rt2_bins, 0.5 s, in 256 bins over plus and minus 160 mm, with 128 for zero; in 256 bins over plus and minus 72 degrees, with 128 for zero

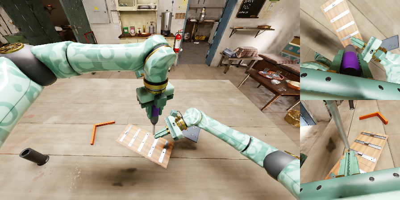R 412 -24 864, -24 85 -46, 96 27 0, 2. L 409 -9 1045, -1 -1 -100, 43 -90 0, 33. Base. Camera 164 2 1343, 73 2 -68, 2 -100 0

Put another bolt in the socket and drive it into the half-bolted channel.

0 127 132 132 128 128 128 246 128 128 128 128 128 128 201 128 128 128
